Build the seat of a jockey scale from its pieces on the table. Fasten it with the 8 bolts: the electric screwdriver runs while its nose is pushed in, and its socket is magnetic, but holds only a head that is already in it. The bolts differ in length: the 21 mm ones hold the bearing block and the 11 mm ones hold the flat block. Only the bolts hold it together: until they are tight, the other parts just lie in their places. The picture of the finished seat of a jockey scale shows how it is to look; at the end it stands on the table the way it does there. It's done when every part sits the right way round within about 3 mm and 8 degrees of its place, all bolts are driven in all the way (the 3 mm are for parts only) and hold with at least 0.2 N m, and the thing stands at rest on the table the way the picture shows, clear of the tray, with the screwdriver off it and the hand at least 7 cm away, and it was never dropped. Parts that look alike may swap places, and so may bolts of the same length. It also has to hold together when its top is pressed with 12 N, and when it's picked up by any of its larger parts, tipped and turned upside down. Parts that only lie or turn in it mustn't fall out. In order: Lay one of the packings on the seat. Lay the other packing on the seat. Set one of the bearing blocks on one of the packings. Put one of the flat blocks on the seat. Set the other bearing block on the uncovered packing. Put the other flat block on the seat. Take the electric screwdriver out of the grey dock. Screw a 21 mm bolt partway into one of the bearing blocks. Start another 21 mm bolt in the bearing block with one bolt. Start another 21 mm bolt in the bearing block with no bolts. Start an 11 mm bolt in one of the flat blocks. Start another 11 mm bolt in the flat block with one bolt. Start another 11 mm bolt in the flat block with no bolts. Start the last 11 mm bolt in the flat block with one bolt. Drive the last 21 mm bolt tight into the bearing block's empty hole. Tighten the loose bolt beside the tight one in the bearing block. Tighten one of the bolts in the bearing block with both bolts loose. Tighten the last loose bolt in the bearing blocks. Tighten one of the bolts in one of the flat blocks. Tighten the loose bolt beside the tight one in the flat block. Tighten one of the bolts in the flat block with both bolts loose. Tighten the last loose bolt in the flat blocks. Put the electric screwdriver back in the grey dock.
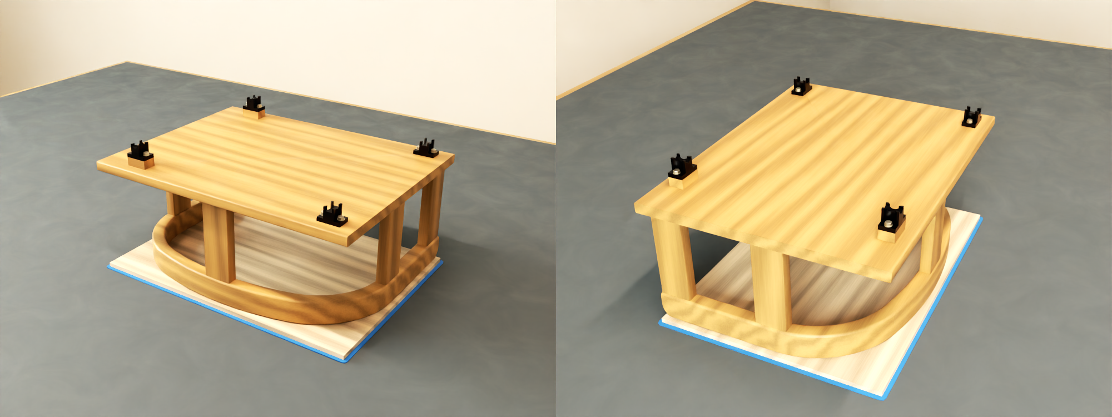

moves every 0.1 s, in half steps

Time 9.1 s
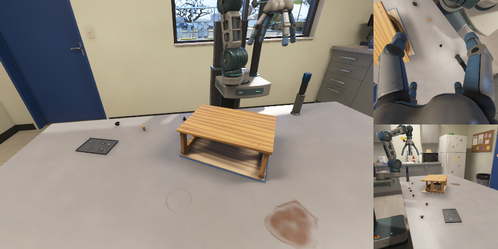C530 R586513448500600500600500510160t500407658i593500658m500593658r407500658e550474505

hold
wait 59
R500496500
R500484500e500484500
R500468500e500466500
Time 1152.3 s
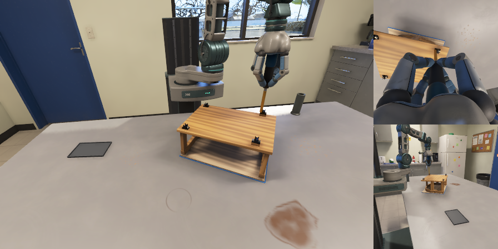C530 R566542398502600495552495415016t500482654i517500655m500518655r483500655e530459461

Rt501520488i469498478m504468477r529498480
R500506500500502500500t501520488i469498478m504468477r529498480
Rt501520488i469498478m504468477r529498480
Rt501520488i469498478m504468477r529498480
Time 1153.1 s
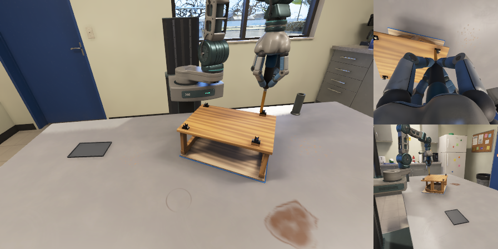C530 R566543398502600495552495414016t500482654i517500655m500518655r483500655e530459461

R502506499t501520488i469498478m504468477r529498480
Rt501520488i469498478m504468477r529498480
R500498500t501520488i469498478m504468477r529498480
Rt501520488i469498478m504468477r529498480
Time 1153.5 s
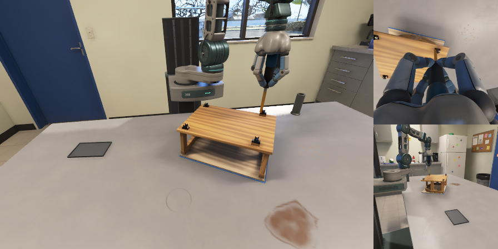C530 R566542398502600495552495415016t500482654i517500655m500518655r483500655e530459461

R500502500t501520488i469498478m504468477r529498480
Rt501520488i469498478m504468477r529498480
Rt501520488i469498478m504468477r529498480
Rt501520488i469498478m504468477r529498480
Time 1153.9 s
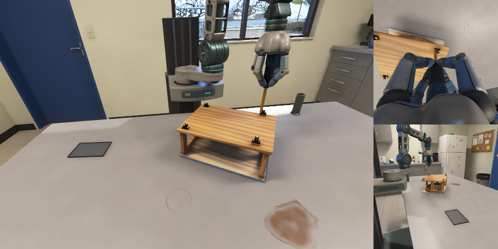C530 R566542398502600495552495414016t500482654i517500655m500518655r483500655e530459461

R500502500t501520488i469498478m504468477r529498480
R500498500t501520488i469498478m504468477r529498480
R500492500t501520488i469498478m504468477r529498480
R498482501t501520488i469498478m504468477r529498480
R498474501t501520488i469498478m504468477r529498480
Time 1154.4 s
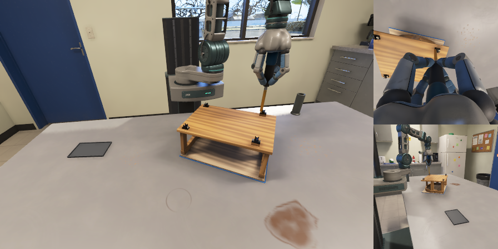C530 R566540398502600495552495414016t500482654i517500655m500518655r483500655e529459462

R498476501t501520488i469498478m504468477r529498480
R500484500t501520488i469498478m504468477r529498480
Rt501520488i469498478m504468477r529498480
R498498501t501520488i469498478m504468477r529498480
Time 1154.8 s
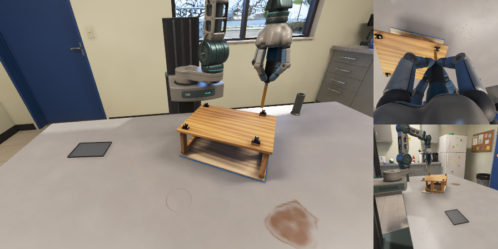C530 R566537398502600495552495414016t500482654i517500655m500518655r483500655e529459463

Rt501520488i469498478m504468477r529498480
Rt501520488i469498478m504468477r529498480
Rt501520488i469498478m504468477r529498480
Rt501520488i469498478m504468477r529498480
Rt501520488i469498478m504468477r529498480
Rt501520488i469498478m504468477r529498480
Rt501520488i469498478m504468477r529498480
Rt501520488i469498478m504468477r529498480
Rt501520488i469498478m504468477r529498480
Rt501520488i469498478m504468477r529498480
Rt501520488i469498478m504468477r529498480
Rt501520488i469498478m504468477r529498480
Rt501520488i469498478m504468477r529498480
Rt501520488i469498478m504468477r529498480
Rt501520488i469498478m504468477r529498480
Rt501520488i469498478m504468477r529498480
Rt501520488i469498478m504468477r529498480
Rt501520488i469498478m504468477r529498480
Rt501520488i469498478m504468477r529498480
Rt501520488i469498478m504468477r529498480
Rt501520488i469498478m504468477r529498480
Rt501520488i469498478m504468477r529498480
Rt501520488i469498478m504468477r529498480
Rt501520488i469498478m504468477r529498480
Rt501520488i469498478m504468477r529498480
Rt501520488i469498478m504468477r529498480
Rt501520488i469498478m504468477r529498480
Rt501520488i469498478m504468477r529498480
Rt501520488i469498478m504468477r529498480
Rt501520488i469498478m504468477r529498480
Rt501520488i469498478m504468477r529498480
Rt501520488i469498478m504468477r529497480
Rt501520488i469498478m504468477r529497480
Rt501520488i469498478m504468477r529497480
Rt501520488i469498478m504468477r529497480
Rt501520488i469498478m504468477r529497480
Rt501520488i469498478m504468477r529497480
R500496500t501520488i469498478m504468477r529497480
R498492501t501520488i469498478m504468477r529497480
R487486497500504500500t501520488i469498478m504468477r529497480
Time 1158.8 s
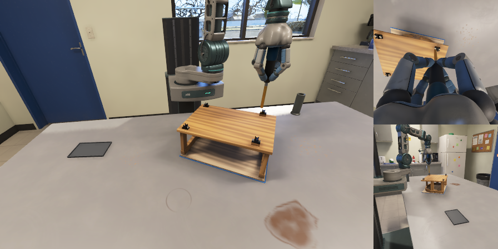C530 R566537398502600495552495414016t500482654i517500655m500518655r483500655e529459463

R471478491500508500500t501520488i469498478m504468477r529497480
R446482484500516500500t501520488i469498478m504468477r529497480
R419490476502526499500t501520488i469498478m504468477r529497480
R403496470502530499500t501520488i469498478m504468477r529497480
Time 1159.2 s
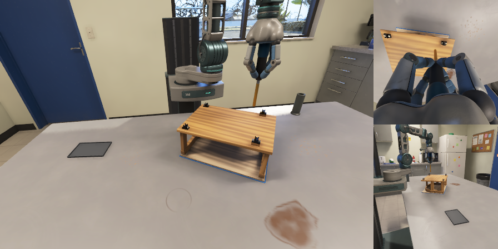C530 R555534395501600496541495409016t500482654i517500655m500518655r483500655e525459463

R398498470500532500500t501520488i469498478m504468477r529497480
R398500470500532500500t501520488i469498478m504468477r529497480
R397500472500532500500t501520488i469498478m504468477r529497480
R395500471501532502500t501520488i469498478m504468477r529497480
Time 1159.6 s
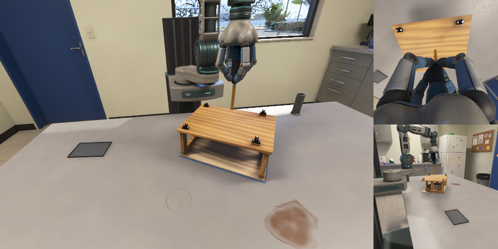C530 R532534388501600496518496402016t500482654i517500655m500518655r483500655e520459462

R397502470502532501500t501520488i469498478m504468477r529497480
R398502468502532499500t501520488i469497478m504468477r529497480
R397500466500532500500t501520488i469497478m504468477r529497480
R398498470501532502500t501520488i469497478m504468477r529497480
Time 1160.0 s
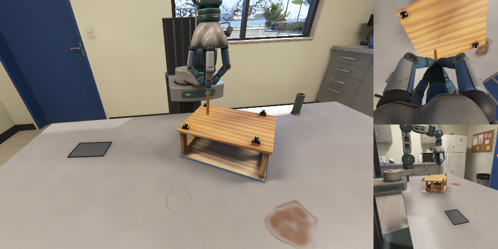C530 R510535382500600497494497400016t500482654i517500655m500518655r483500655e514459455

R399500472501532502500t501520488i469497478m504468477r529497480
R412506474498528501500t501520488i469497478m504468477r529497480
R430510480498522501500t501520488i469497478m504468477r529497480
R459508486499514502500t501520488i469497478m504468477r529497480
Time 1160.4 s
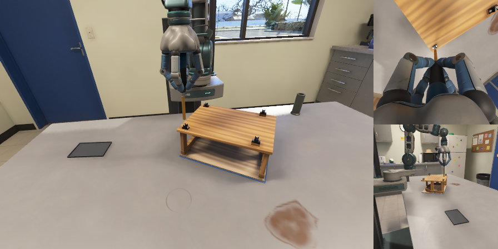C530 R490536376500600497473497404016t500482654i517500655m500518655r483500655e508459448

R483504492501506502500t501520488i469497478m504468477r529497480
R498502499t501520488i469497478m504468477r529497480
Rt501520488i469497478m504468477r529497480
Rt501520488i469497478m504468477r529497480
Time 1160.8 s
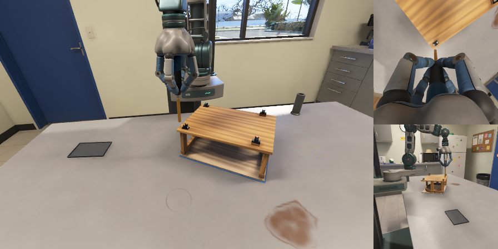C530 R488537375499600497470497405016t500482654i517500655m500518655r483500655e507459446

Rt501520488i469497478m504468477r529497480
Rt501520488i469497478m504468477r529497480
Rt501520488i469497478m504468477r529497480
Rt501520488i469497478m504468477r529497480
Rt501520488i469497478m504468477r529497480
Rt501520488i469497478m504468477r529497480
Rt501520488i469497478m504468477r529497480
Rt501520488i469497478m504468477r529497480
Rt501520488i469497478m504468477r529497480
Rt501520488i469497478m504468477r529497480
Rt501520488i469497478m504468477r529497480
Rt501520488i469497478m504468477r529497480
Rt501520488i469497478m504468477r529497480
Rt501520488i469497478m504468477r529497480
Rt501520488i469497478m504468477r529497480
Rt501520488i469497478m504468477r529497480
Rt501520488i469497478m504468477r529497480
Rt501520488i469497478m504468477r529497480
Rt501520488i469497478m504468477r529497480
Rt501520488i469497478m504468477r529497480
Rt501520488i469497478m504468477r529497480
Rt501520488i469497478m504468477r529497480
Rt501520488i469497478m504468477r529497480
Rt501520488i469497478m504468477r529497480
Rt501520488i469497478m504468477r529497480
Rt501520488i469497478m504468477r529497480
Rt501520488i469497478m504468477r529497480
Rt501520488i469497478m504468477r529497480
Rt501520488i469497478m504468477r529497479
Rt501520488i469497478m504468477r529497479
Rt501520488i469497478m504468477r529497480
Rt501520488i469497478m504468477r529497480
Rt501520488i469497478m504468477r529497480
Rt501520488i469497478m504468477r529497479
Rt501520488i469497478m504468477r529497479
R501498502t501520488i469497478m504468477r529497480
R504502507t501520488i469497478m504468477r529497480
R508506514t501520488i469497478m504468477r529497480
